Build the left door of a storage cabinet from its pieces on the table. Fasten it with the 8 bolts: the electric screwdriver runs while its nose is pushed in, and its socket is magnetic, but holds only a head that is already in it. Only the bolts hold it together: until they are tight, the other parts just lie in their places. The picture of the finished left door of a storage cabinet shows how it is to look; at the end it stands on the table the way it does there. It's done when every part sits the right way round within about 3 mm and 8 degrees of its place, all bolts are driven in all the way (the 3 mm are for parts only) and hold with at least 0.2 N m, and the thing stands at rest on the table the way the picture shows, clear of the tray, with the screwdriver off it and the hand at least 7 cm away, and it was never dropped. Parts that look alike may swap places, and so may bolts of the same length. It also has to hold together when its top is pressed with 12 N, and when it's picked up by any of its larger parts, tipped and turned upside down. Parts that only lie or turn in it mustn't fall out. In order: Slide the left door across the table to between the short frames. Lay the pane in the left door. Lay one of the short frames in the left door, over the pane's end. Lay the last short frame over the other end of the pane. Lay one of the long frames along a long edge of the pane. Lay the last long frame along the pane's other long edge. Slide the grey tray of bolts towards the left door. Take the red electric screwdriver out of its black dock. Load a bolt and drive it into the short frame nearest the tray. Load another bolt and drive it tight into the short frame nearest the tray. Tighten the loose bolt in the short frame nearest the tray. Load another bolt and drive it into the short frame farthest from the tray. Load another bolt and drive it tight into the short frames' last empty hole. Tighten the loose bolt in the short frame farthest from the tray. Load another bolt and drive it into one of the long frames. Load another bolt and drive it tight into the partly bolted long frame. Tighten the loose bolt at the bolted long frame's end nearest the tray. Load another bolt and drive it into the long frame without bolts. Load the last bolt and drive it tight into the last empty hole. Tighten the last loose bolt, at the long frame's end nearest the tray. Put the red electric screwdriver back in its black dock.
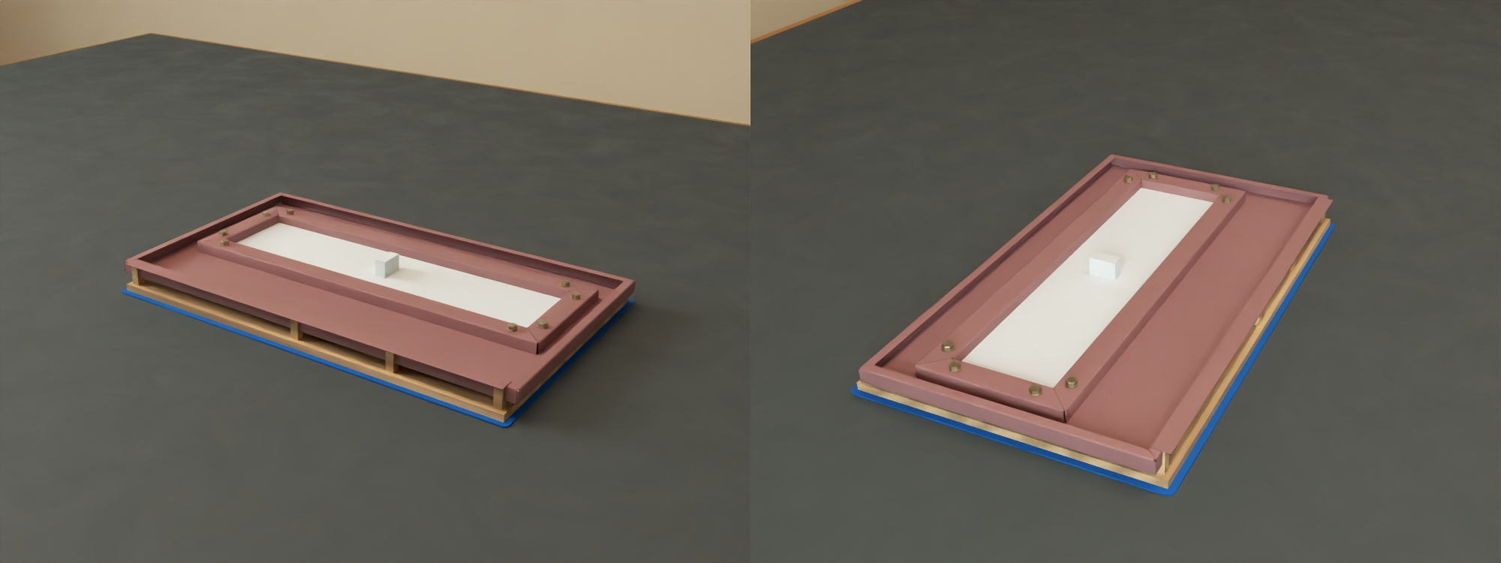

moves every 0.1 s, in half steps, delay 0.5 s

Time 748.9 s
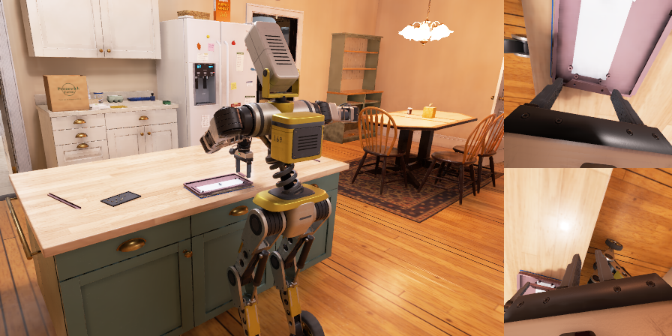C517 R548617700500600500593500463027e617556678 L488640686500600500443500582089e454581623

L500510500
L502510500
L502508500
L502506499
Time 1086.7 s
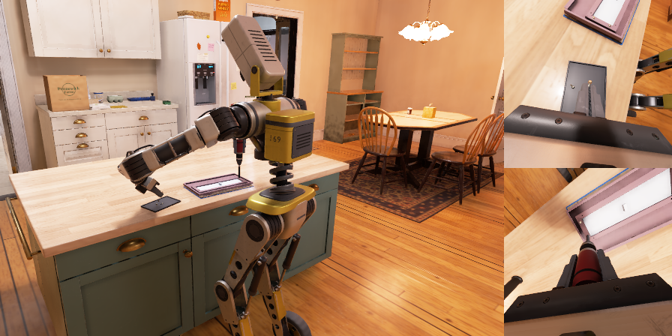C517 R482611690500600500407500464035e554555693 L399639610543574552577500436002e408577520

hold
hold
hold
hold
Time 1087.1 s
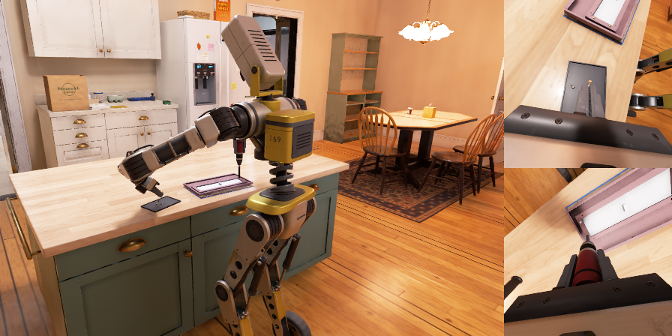C517 R482611690500600500407500464035e554555693 L399639610543574552577500436002e408577520

hold
hold
hold
hold
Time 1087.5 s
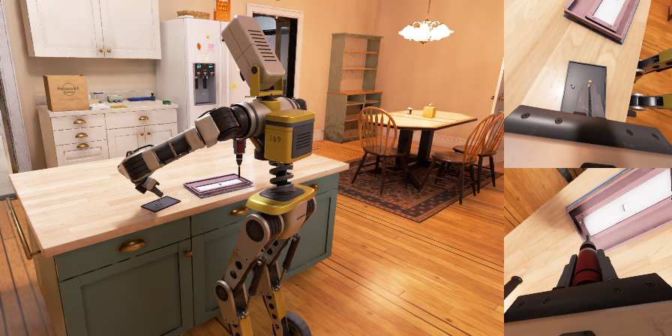C517 R482611690500600500407500464035e554555693 L399639610543574552577500436002e408577520

hold
hold
hold
hold
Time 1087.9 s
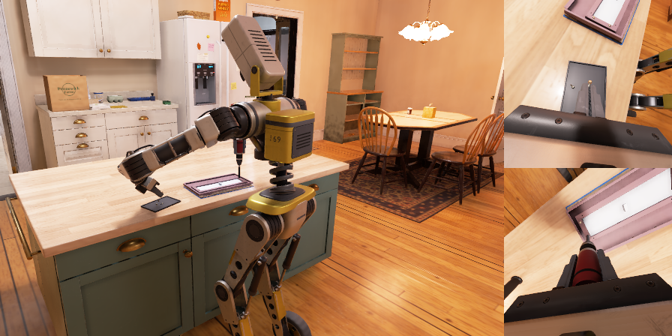C517 R482611690500600500407500464035e554555693 L399639610543574552577500436002e408577520

hold
hold
hold
hold
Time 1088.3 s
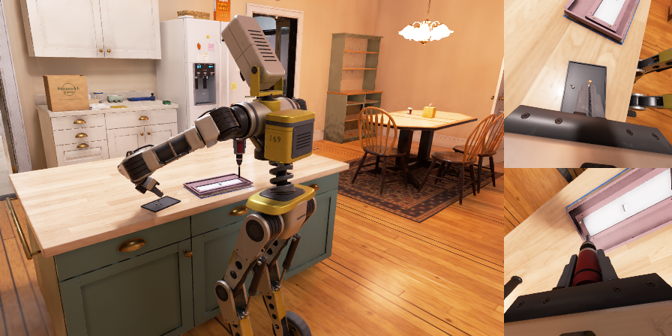C517 R482611690500600500407500464035e554555693 L399639610543574552577500436002e408577520

R500506500
R500504500
R502500500
R502492499
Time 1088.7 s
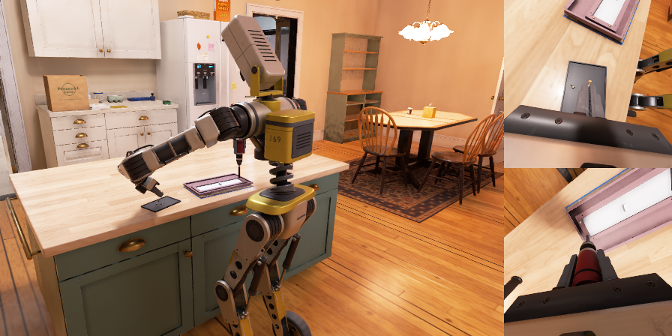C517 R482611690500600500407500464035e554555693 L399639610543574552577500436002e408577520

R505486495
R515480481
R525474467
R527486459
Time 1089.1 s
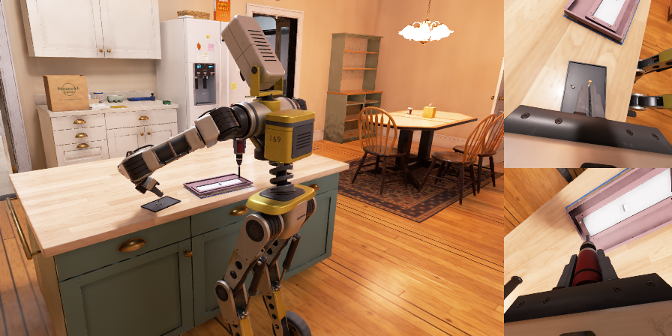C517 R482611690500600500407500464035e554555693 L399639610543574552577500436002e408577520

R527498459
R520506472
R509506488
R503506497
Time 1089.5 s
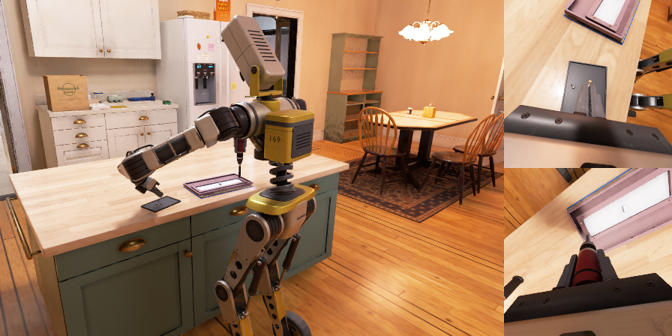C517 R484609688500600500407500464035e556554693 L399639610543574552577500436002e408577520

R500504500
R500502502
R500502502
R498502500
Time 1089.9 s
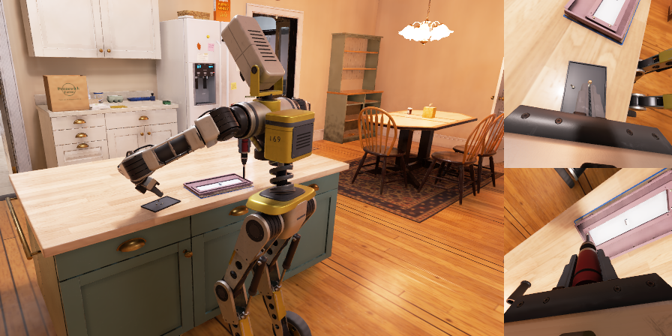C517 R489608680500600500407500464035e561553692 L399639610543574552577500436002e408577520

R499500498
hold
R502500500
hold
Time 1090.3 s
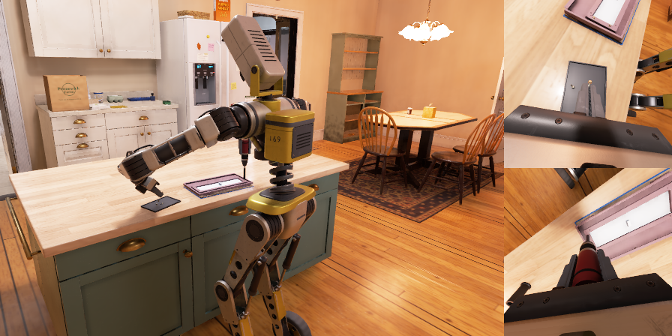C517 R489609680500600500407500464035e561554692 L399639610543574552577500436002e408577520

R501500502
R500500502
R498502501
R498504500
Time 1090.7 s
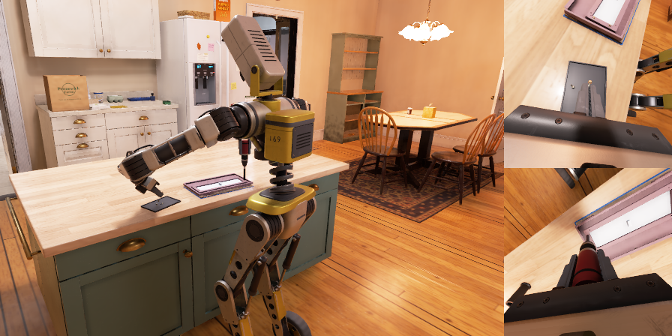C517 R489610680500600500407500464035e560554692 L399639610543574552577500436002e408577520

R498506500
R500508498
R500510498
R500510500
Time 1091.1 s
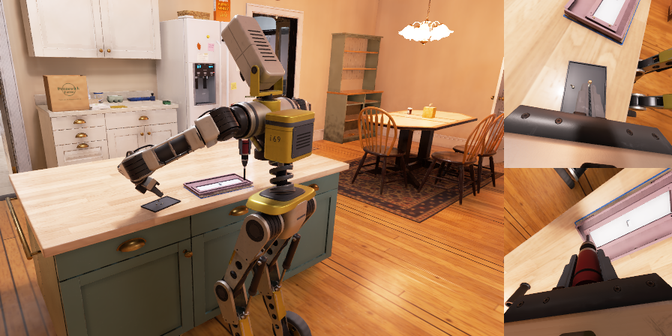C517 R490610680500600499407500464035e561554692 L399639610543574552577500436002e408577520

R500510500
hold
R500508500
hold
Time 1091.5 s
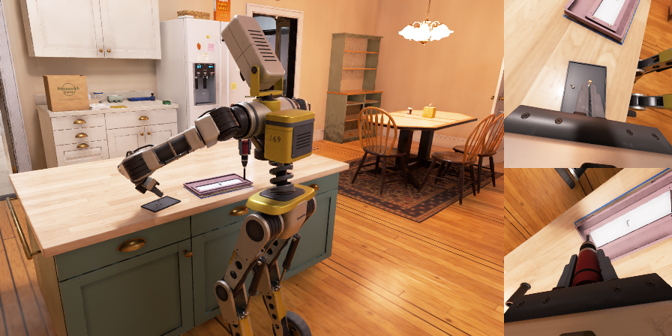C517 R489610680500600500407500464035e560554692 L399639610543574552577500436002e408577520

R500508500
R500508498
hold
hold
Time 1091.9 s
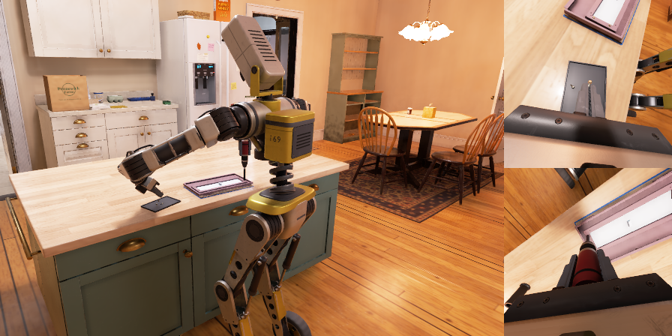C517 R489611680500600500407500464035e561554692 L399639610543574552577500436002e408577520

hold
hold
hold
hold
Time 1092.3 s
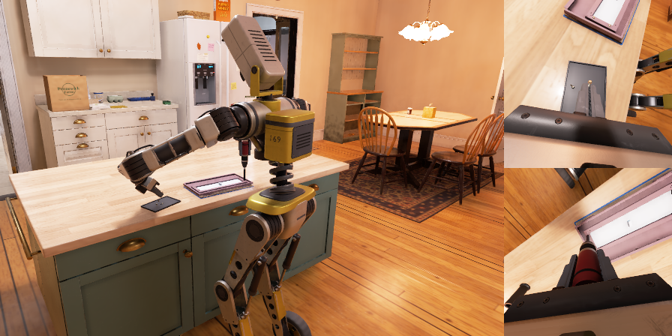C517 R489611680500600500407500464035e561554692 L399639610543574552577500436002e408577520

hold
hold
hold
hold
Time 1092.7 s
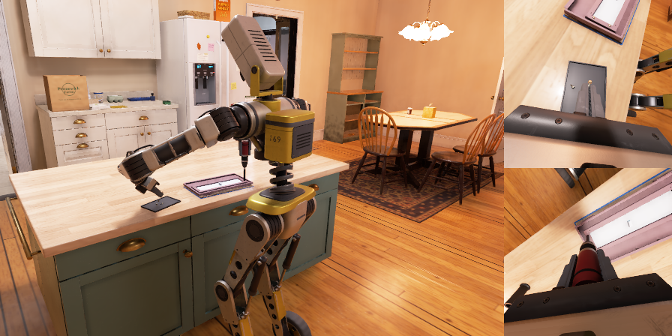C517 R489611680500600500407500464035e561554692 L399639610543574552577500436002e408577520

hold
hold
hold
hold
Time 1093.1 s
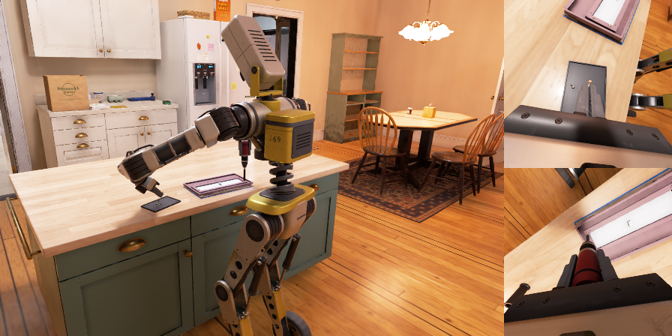C517 R489611680500600500407500464035e561554692 L399639610543574552577500436002e408577520

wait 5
R500504500
R500498500
R502490499
R500478498
R497462495
R485458488498496501500
R466466479495490505500e473488508
R447474466489484510500
R430484451486478513500
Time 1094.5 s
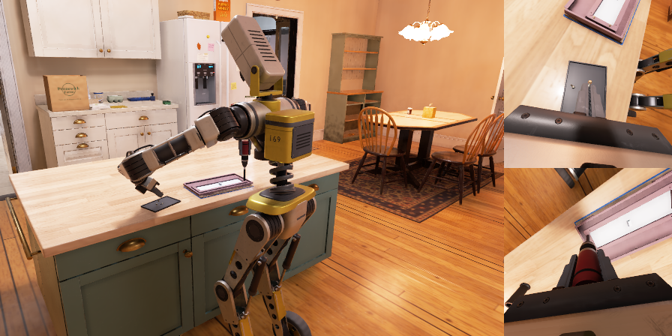C517 R490610680500600500407500464035e561554692 L399639610543574552577500436002e408577520

R421494445488474515500
R416498439488474515500
R415498437487474517500
R413498438487474517500
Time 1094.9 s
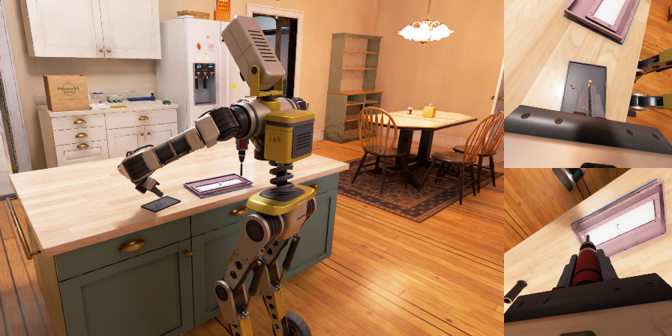C517 R484602677497600497409496460035e558552693 L399639610543574552577500436002e408577520

R412496440489474520500
R412494440488476522500e431512486
R412494440488476522500
R412494440490476522500
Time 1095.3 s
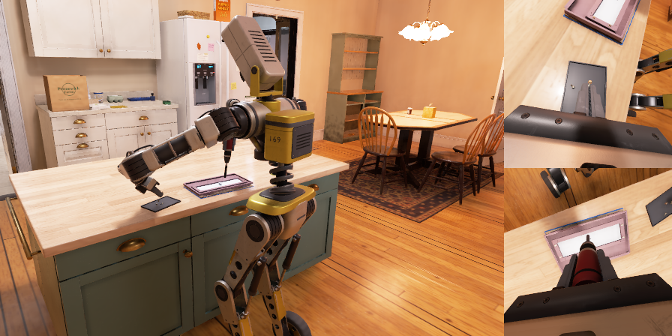C517 R467601664488598485419482444035e544555694 L399639610543574552577500436002e408577520

R412496440492476523500
R412496440492476523500
R416498443492478523500
R424498451492480523500
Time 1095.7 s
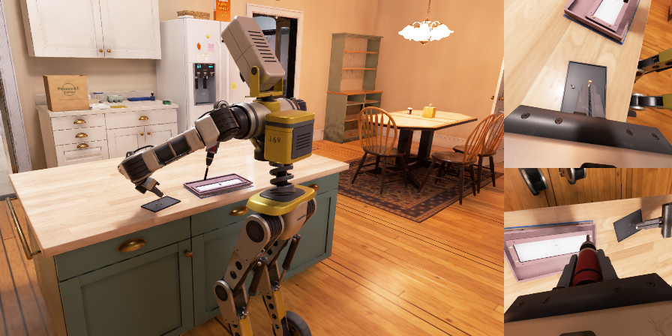C517 R447601650478594473435465432035e528558692 L399639610543574552577500436002e408578520

R441500464495486519500
R460500477497492512500
R478498488498494508500
hold
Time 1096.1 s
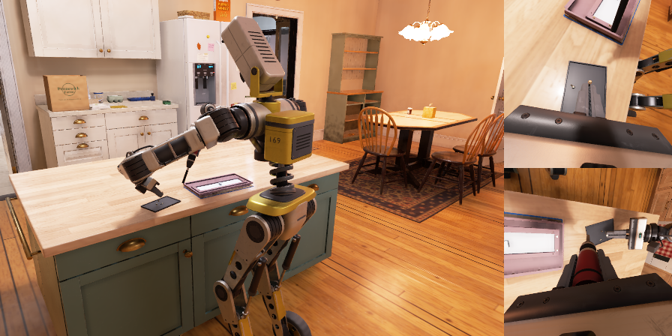C517 R428600637469587462456452425035e513562686 L399639610543574552577500436002e408578519

R500498500
hold
hold
hold
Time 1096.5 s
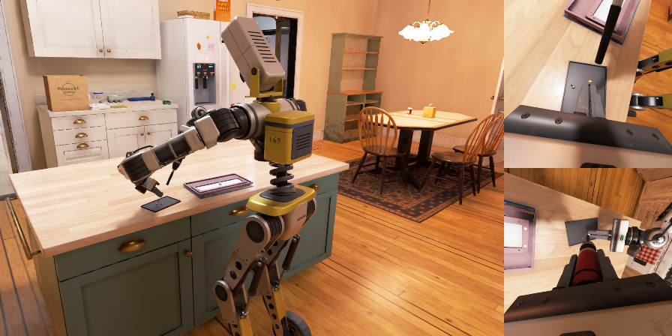C517 R416601630464582456469445423035e503565680 L399639610543574552577500436002e408578519

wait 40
L504494501
L505488503
L508478508
L510472511
L508476510
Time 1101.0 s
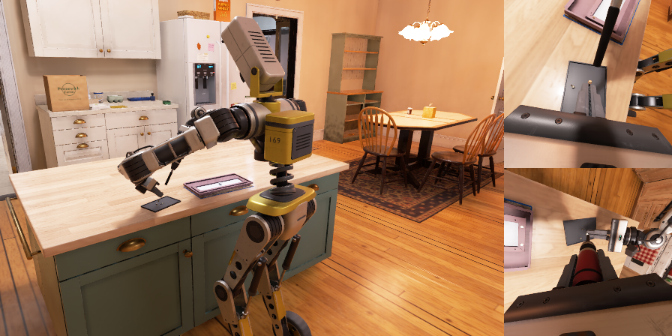C517 R416601629463582455470444422035e503566679 L399639610543574552577500436002e408578519

L506482508
L505488503
R500498500500502500500 L504494501
R500498502497510495500 Le497494503
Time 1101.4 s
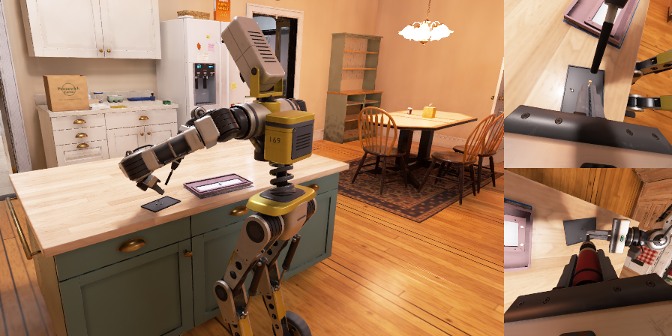C517 R416601629463582455470444422035e503566679 L401636611543574552577500436002e407577519

R501498502492518490500 L501500504
R501498502484532483500 L499498504
R502500500477548476500 L498498501
R500498500474554471500 L499496498
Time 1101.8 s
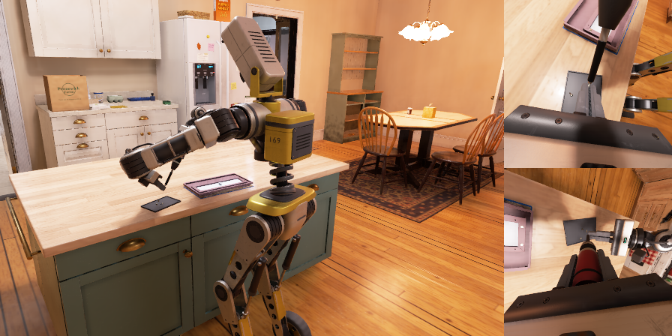C517 R416601629463582455470444423035e503566679 L402632612543574552577500436002e407576519

R500498500475556469500 L501496496
R500500500475558469500 L502498499
R500500500475558469500 L504502501
R500498500473558468500 L503502503
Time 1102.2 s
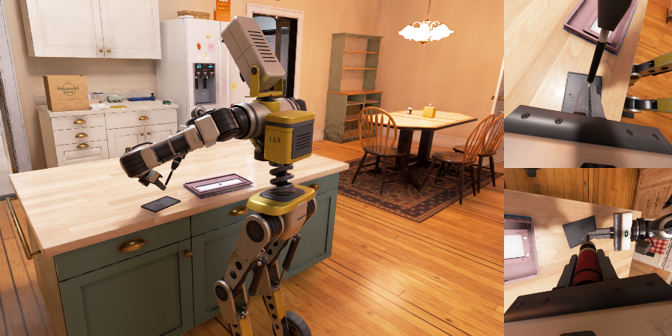C517 R416601630463582456450442435035e503565680 L402632613543574552577500436002e406575520

R500498500473558470500
R500498500474558471500 L500496502
R500498500475558469500
R500498500473558468500 L500496500
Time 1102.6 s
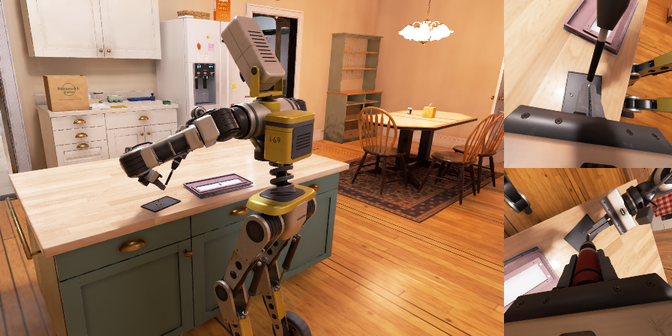C517 R416601630464582456417450476035e503566679 L402632612542574552577500436002e406574519

R500500498473558468500
R500500500474556471500
R500500500476554471500
R500500500481544477500
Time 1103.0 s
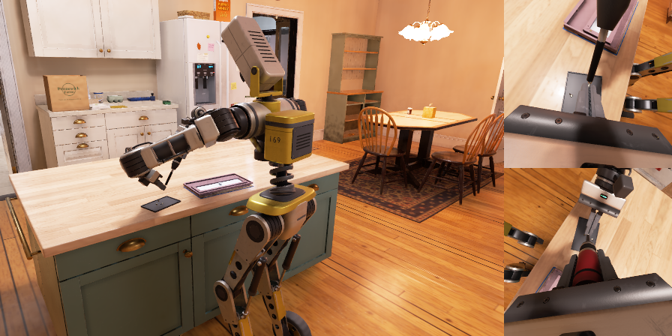C517 R416600630463582456407471524035e503566679 L402632613542574552577500436002e406575519

R500500498487532484500
R500500498492516492500
R500500500497506497500 L502498500
hold
